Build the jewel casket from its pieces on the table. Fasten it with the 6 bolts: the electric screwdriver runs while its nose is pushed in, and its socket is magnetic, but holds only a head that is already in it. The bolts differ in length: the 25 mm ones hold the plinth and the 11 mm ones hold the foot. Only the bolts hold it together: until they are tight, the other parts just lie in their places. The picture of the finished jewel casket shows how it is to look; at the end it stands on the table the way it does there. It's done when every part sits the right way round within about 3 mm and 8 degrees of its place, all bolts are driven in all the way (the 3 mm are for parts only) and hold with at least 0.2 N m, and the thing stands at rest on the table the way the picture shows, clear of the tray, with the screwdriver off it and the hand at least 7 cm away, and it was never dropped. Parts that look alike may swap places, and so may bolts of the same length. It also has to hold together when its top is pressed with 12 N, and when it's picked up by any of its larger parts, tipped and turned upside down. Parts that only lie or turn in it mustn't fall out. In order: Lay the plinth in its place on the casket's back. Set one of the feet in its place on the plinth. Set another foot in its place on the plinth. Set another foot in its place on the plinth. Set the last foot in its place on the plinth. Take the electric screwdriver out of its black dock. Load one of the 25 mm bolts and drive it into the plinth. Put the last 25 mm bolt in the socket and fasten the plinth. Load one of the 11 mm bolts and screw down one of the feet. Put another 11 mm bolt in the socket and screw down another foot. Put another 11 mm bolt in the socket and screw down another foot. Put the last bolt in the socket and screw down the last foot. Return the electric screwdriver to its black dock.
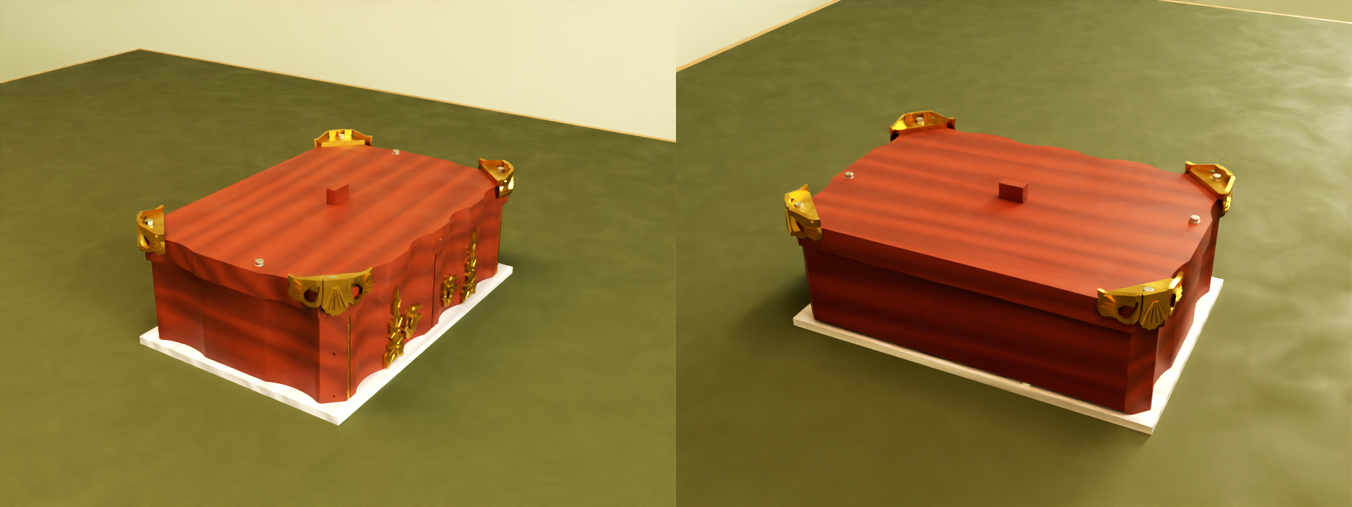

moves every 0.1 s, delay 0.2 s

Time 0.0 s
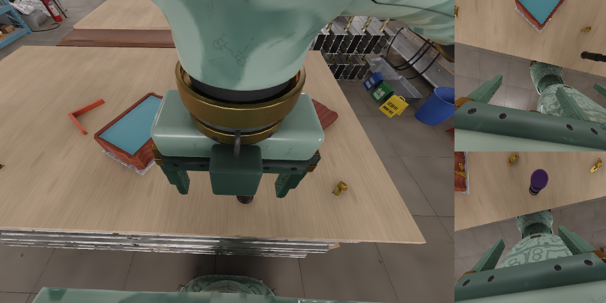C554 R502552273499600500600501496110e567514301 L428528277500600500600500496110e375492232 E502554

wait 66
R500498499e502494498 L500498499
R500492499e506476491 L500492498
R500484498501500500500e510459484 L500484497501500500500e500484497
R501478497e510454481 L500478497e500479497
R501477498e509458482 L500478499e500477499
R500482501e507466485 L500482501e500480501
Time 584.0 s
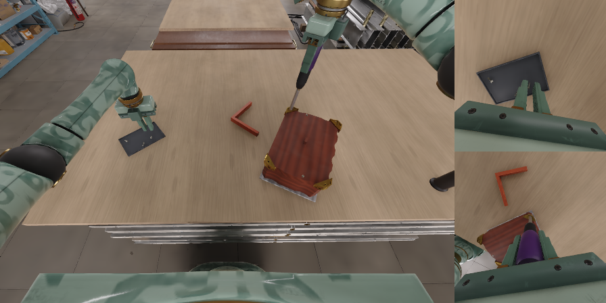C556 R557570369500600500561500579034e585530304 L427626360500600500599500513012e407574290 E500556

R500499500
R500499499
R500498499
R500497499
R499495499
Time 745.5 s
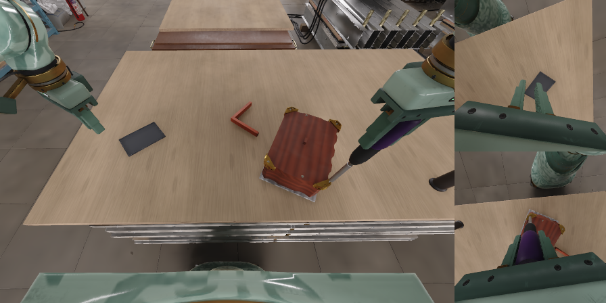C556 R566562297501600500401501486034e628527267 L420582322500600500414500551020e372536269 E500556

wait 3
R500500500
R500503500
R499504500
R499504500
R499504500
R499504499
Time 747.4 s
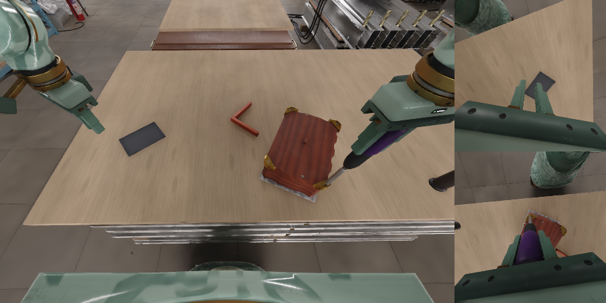C556 R565567297501600500401501486034e629530267 L420582322500600500414500551020e372536269 E500556

hold
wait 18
R499499500
hold
R499500501
hold
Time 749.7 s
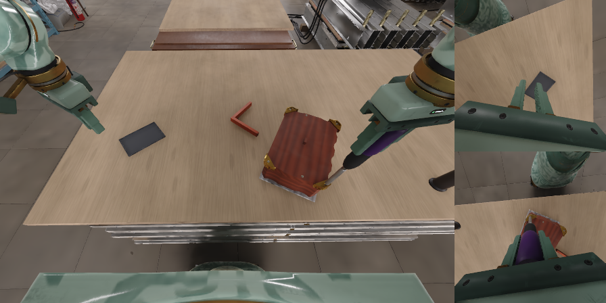C556 R565567297501600500401501486034e629530268 L420582322500600500414500551020e372536269 E500556

R500499501
hold
R500500501
hold
hold
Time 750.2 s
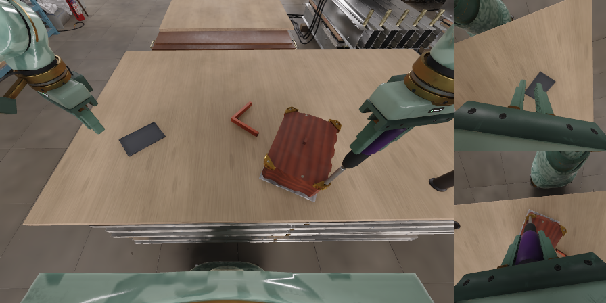C556 R565567298501600499401501486034e628530268 L420582322500600500414500551020e372536269 E500556

R500499499
hold
R500500498
hold
hold
hold
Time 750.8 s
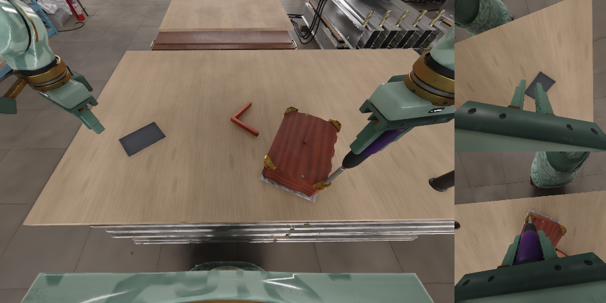C556 R565567298501600500401501486034e629530268 L420582322500600500414500551020e372536269 E500556

hold
hold
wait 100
R501499499
hold
R501500499
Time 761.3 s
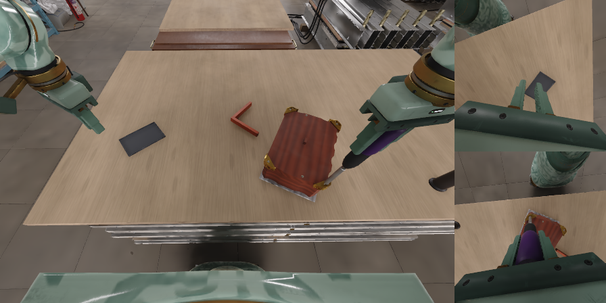C556 R565567298501600500401501486034e629530268 L420582322500600500414500551020e372536269 E500556

hold
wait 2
R501500499
hold
R501499498
hold
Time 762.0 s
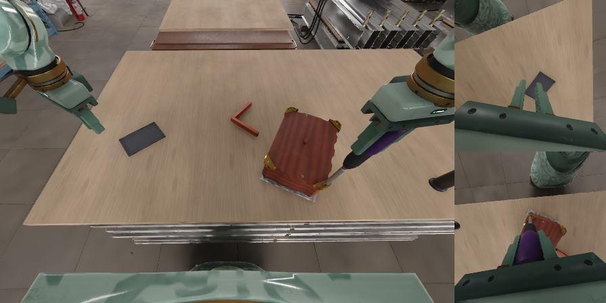C556 R566567297501600500401501486034e629531267 L420582322500600500414500551020e372536269 E500556

R500500499
hold
R501500499
hold
hold
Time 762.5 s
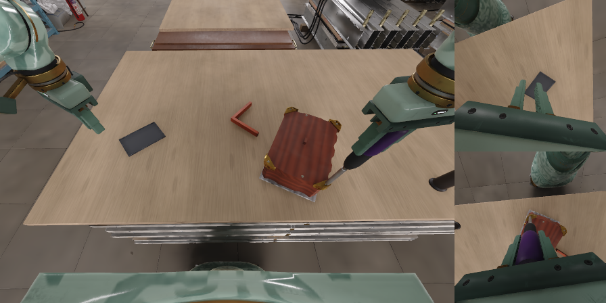C556 R566567297501600500401501486034e629530267 L420582322500600500414500551020e372536269 E500556

hold
R499500500
hold
R499499500
hold
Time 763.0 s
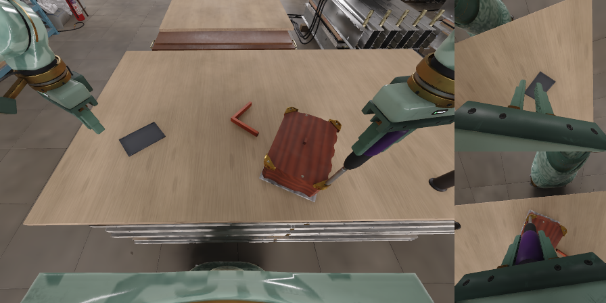C556 R566567297501600500401501486034e629530267 L420582322500600500414500551020e372536269 E500556

R500500500
hold
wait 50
R500499500
R500499501
hold
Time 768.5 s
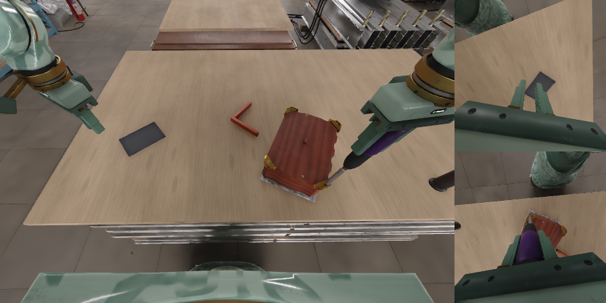C556 R566567297501600499401501486034e629530267 L420582322500600500414500551020e372536269 E500556

R499500500
hold
R500499500
R500499500
R500500499
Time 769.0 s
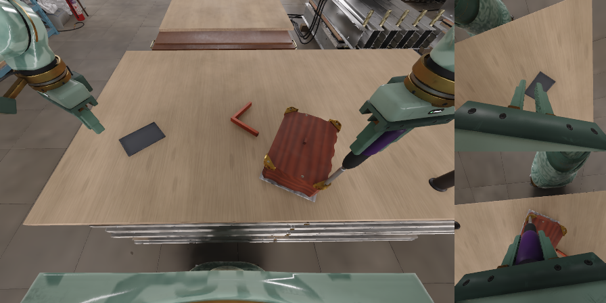C556 R565568298501600500401501486034e629531268 L420582322500600500414500551020e372536269 E500556

hold
R500500499
hold
hold
hold
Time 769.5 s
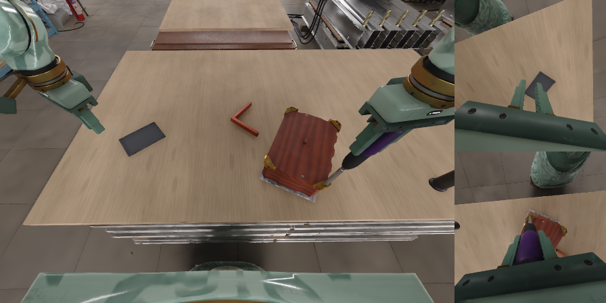C556 R565568298501600500401501486034e629531268 L420582322500600500414500551020e372536269 E500556

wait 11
R500499499
hold
hold
R500500499
R500502499
R500503499
R500503499
R500504500
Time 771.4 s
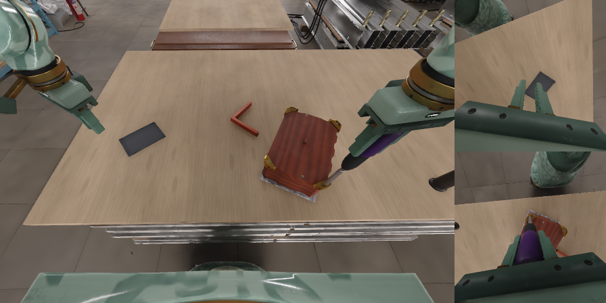C556 R565569298501600500401501486034e629531267 L420582322500600500414500551020e372536269 E500556

hold
hold
hold
R500502499
R500503499
